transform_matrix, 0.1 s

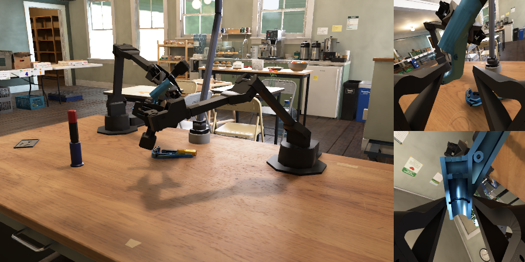R 313 47 295, 80 59 -2, -40 51 -76, 35. L 372 59 226, -79 -61 0, -58 74 -34, 42. Camera 1244 776 450, -81 -52 -26, -54 84 0
right matrix: 0.439 -0.401 0.805 0.313 -0.621 0.512 0.593 0.047 -0.650 -0.760 -0.024 0.295; gripper: 0.035
left matrix: -0.205 -0.576 -0.791 0.372 0.268 0.745 -0.611 0.059 0.941 -0.337 0.002 0.226; gripper: 0.042

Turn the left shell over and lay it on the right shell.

right matrix: 0.466 -0.388 0.795 0.314 -0.617 0.502 0.607 0.052 -0.634 -0.773 -0.005 0.298; gripper: 0.025
left matrix: -0.205 -0.576 -0.791 0.370 0.268 0.745 -0.611 0.057 0.941 -0.337 0.002 0.226
